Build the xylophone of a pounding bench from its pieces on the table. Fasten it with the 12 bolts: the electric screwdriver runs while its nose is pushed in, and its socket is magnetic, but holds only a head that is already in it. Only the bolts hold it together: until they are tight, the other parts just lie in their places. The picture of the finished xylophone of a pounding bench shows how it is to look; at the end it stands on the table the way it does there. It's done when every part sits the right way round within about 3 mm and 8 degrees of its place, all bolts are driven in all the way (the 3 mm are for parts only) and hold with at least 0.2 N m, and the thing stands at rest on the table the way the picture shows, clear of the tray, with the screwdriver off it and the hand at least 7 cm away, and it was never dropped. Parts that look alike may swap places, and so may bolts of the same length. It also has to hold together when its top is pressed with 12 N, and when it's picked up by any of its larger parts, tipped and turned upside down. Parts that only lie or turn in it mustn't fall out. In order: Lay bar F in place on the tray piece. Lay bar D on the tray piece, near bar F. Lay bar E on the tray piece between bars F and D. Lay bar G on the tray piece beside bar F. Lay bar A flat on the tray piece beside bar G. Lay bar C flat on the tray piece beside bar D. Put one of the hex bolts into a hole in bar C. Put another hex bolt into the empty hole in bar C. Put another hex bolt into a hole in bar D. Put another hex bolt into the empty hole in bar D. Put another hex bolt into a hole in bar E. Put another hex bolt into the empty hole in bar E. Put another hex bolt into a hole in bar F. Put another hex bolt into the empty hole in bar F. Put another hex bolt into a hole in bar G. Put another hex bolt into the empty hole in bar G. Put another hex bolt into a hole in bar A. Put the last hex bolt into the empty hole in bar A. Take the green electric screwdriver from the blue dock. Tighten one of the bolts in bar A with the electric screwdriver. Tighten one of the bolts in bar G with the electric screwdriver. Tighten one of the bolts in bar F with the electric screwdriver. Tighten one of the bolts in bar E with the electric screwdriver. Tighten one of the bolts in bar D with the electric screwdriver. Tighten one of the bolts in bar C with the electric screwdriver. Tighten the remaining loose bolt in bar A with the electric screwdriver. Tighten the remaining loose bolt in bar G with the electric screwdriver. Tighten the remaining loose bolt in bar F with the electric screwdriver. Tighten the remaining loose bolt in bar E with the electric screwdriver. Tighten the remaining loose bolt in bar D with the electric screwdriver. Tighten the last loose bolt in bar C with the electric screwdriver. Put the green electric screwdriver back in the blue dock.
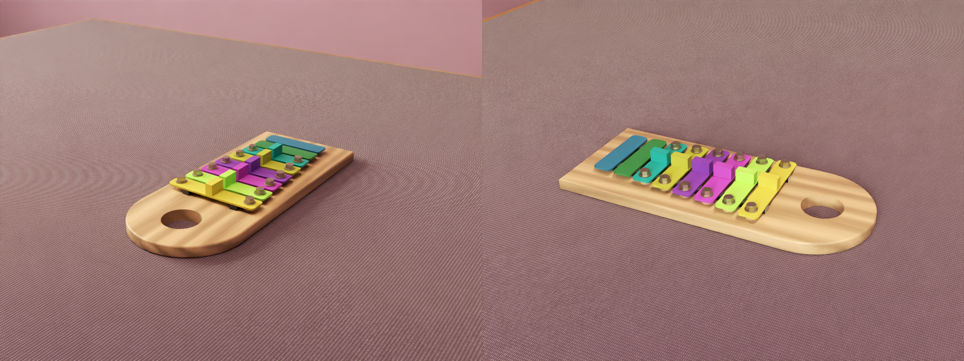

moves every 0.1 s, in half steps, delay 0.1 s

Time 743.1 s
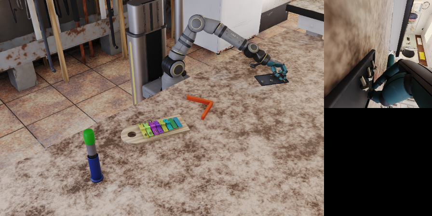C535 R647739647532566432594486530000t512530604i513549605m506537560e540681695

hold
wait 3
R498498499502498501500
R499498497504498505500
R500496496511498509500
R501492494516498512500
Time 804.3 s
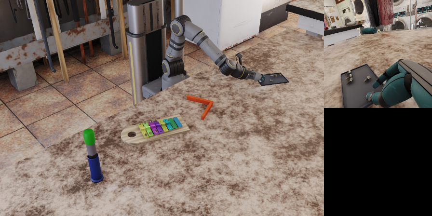C535 R617735642549556566580500440004t513527605i513551606m505536562e518674668

R502518501
R503510499
R505504496
R508500495500492500500
R509500493500482500500
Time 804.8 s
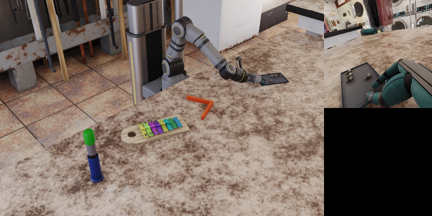C535 R618738642550554567580500440004t513527605i513551606m505536562e519674666

R510500494500474500500
R511502493500470500500
R510504494500468500500
R510504494500466500500
R509504496500466500500
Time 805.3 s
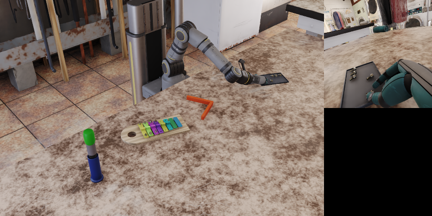C535 R620738641535554576591500458004t513527605i513551606m505536562e524679657

R509502496500466500500
R508502498500466500500
R508502498500466500500
R510502499502466501500
R510502499502466501500
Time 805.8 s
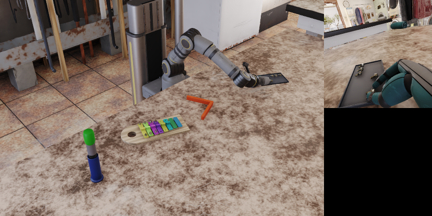C535 R621738641517555582598500479004t513527604i513551606m505536562e529684651

R510500499501468498500
R512498500501468498500
R510496499500474500500
R507498500500484500500
R500500500501492494500
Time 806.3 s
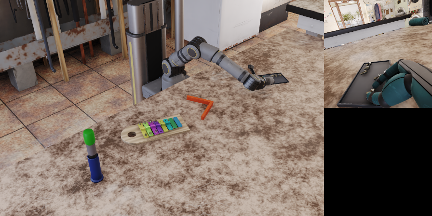C535 R623738641498554584600500502004t513527604i513551606m505536562e536693644

R496502500500498484500
R493504500501500482500
hold
hold
R500500500499500497500
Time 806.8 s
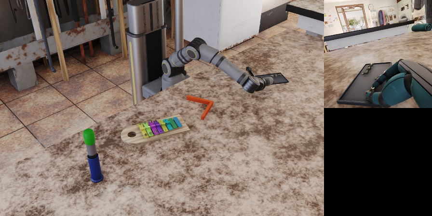C535 R622739641502554584600492502004t513527604i513551606m505536562e535693643

hold
Rt499499500
hold
Rt498500500
R498500499
hold
hold
Rt497499500
hold
hold
hold
hold
hold
hold
Rt496498500
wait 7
Rt496498501
hold
hold
Rt495498500
hold
Rt495497500
hold
hold
R500500500501496503500
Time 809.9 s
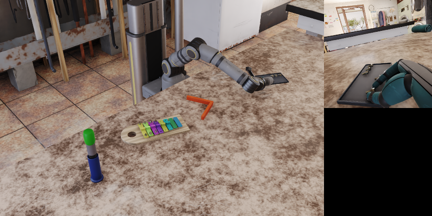C535 R622739641503554584600491502004t513527605i513551606m505536562e535693643

R503500499501488505500
R503500499499478509500t496497500
R505498499499472513500
R504498500498472511500
R503500499500480500500
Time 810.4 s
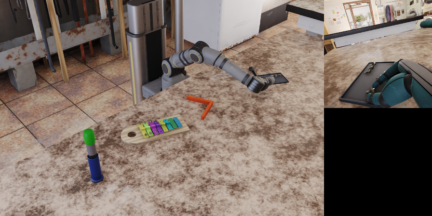C535 R622738641488554583599497516006t511526605i513551606m505536562e541699641

R501504498501490491500t498499499
R499504497502496489500
hold
Rt498500500
Rt497501500
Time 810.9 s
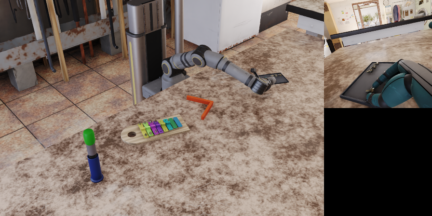C535 R622739641486554583598493521006t513525604i513551606m505536562e542701640

Rt497499500i500498500
Rt499504500i501494500
hold
Rt500504500i501494499
Rt499504500i500495499
Rt499501499i500497499m500500499
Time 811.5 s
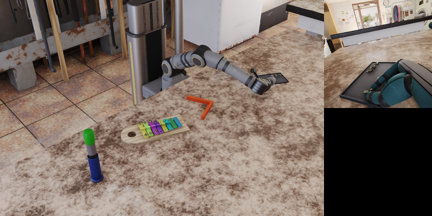C535 R622739641486554583598493521001t514528605i514546606m505536562e542701640

hold
Rt499501499m500500498
hold
Ri500499500
hold
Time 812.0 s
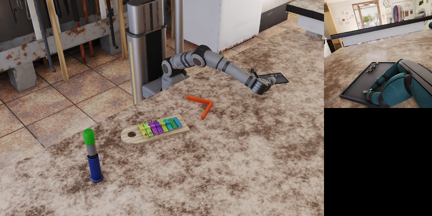C535 R623739641486554583598493521001t514527604i514545605m505536560e542701640

hold
hold
hold
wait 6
R500498500
R500496500
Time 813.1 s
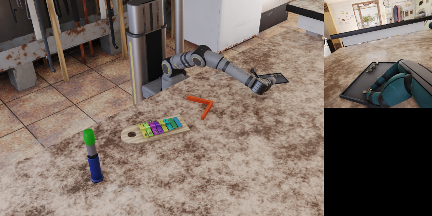C535 R623739641486554583598493520001t514527604i514546606m505536560e542701640

R500494500496500500500
R499490502487502499500
R498488503475502499500
R498484503463504499500
R498484503457504498500
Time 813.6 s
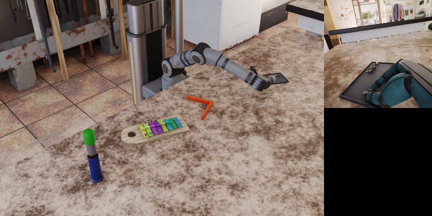C535 R623738642487563577598495520001t513528604i514546606m505536560e540697643

R498484503454504498500
R497486505454502496500
R499486506452502495500
R497488505453500493500
R497490505454500491500t500502500i501497499
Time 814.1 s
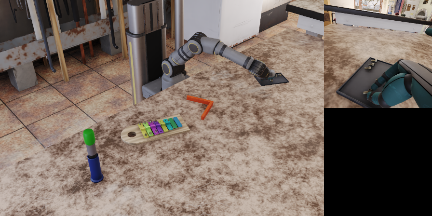C535 R622736642491585552598499519001t513528604i514546606m505536560e536687652

R499492506454500491500
R499492506452500490500i500498499
R499492506454500491500
R498494503457500490500
R498496503465500493500
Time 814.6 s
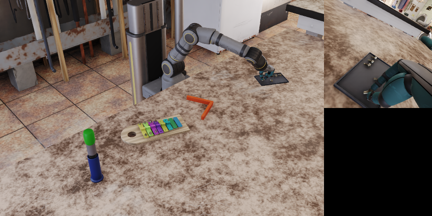C535 R622735642497597523598499520001t513528605i514545605m505536560e531680661

R498500503475500495500
R498504503
R498506503
R498506503
hold
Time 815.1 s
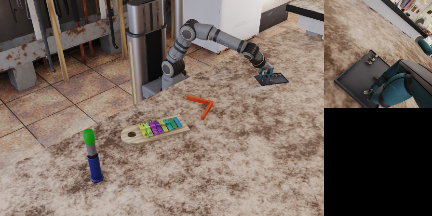C535 R622736643499599512598498520001t513528604i514546605m505536560e529678664

hold
Rt501502500
hold
hold
hold
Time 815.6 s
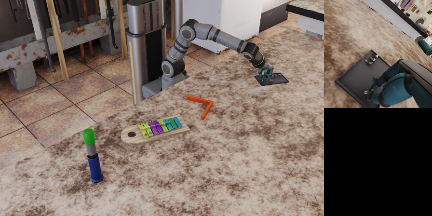C535 R622736643499599512598498520001t513528605i514545605m505536560e529678664

hold
Rt501502499
hold
hold
hold
hold
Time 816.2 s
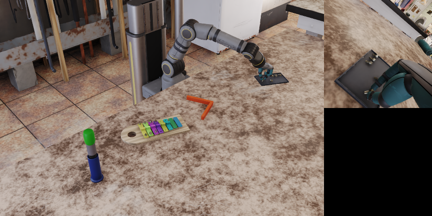C535 R622736643499599512598498520001t513528604i514545605m505536560e529678664

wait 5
R499500497
R499496497
R498488496
R494480494500502500500
R487468490500506500500
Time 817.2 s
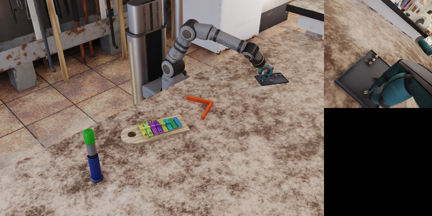C535 R622735643499599512598499520001t513528604i514545605m505536560e529678664

R480460483500508500500
R468456476500514500500
R454456468500518500500
R443462459500522500500
R436468450500526500500
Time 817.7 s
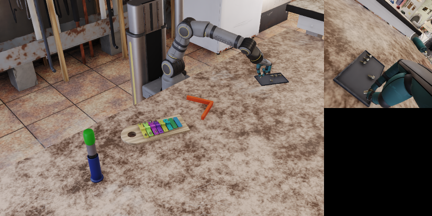C535 R616727638500599512599498511001t514528604i514545605m505536560e523675668

R430480446500528500500
R428486445500530500500
R425494441500530500500
R425498441500530500500
R424500440502530501500
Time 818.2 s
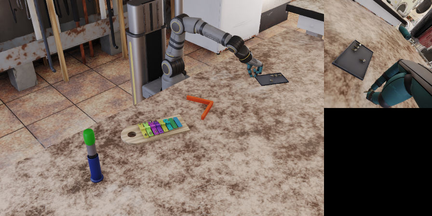C535 R602723628503599512600498491001t514528604i514545605m505536560e515672674

R424500440502530501500t500502500
R424500443500530500500
R425500441499532502500
R424500443499532502500
R424500443499530502500
